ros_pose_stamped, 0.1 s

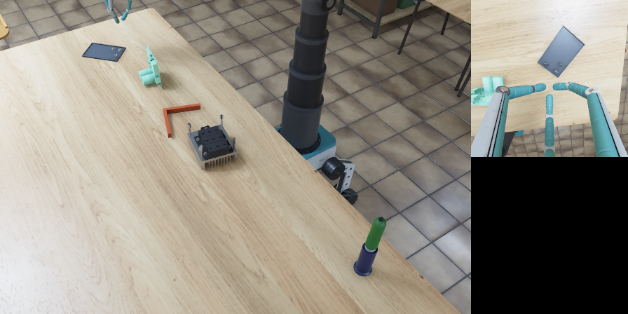R 551 -485 157, 0 0 -100, -62 -78 0, 16, tips 0 -15 199, 13 7 200, -13 8 199. Base. Camera 1095 1153 1141, -38 -58 -72, -84 54 1
pose: {position: {x: 0.5511, y: -0.4849, z: 0.1569}, orientation: {x: -0.944, y: 0.329, z: 0.002, w: 0.000}}
gripper: {position: 0.0165}
thumb: {thumb_x: 0.0000, thumb_y: -0.0146, thumb_z: 0.1991}
index: {index_x: 0.0125, index_y: 0.0072, index_z: 0.1996}
middle: {middle_x: -0.0127, middle_y: 0.0075, middle_z: 0.1991}
base: {forward: 0.0000, left: 0.0000, turn_left: 0.000}

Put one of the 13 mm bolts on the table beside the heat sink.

pose: {position: {x: 0.5503, y: -0.4841, z: 0.1580}, orientation: {x: -0.944, y: 0.329, z: 0.001, w: 0.000}}
gripper: {position: 0.0169}
thumb: {thumb_x: 0.0000, thumb_y: -0.0152, thumb_z: 0.1990}
index: {index_x: 0.0124, index_y: 0.0078, index_z: 0.1990}
middle: {middle_x: -0.0130, middle_y: 0.0078, middle_z: 0.1992}
base: {forward: 0.0000, left: -0.0217, turn_left: 0.000}
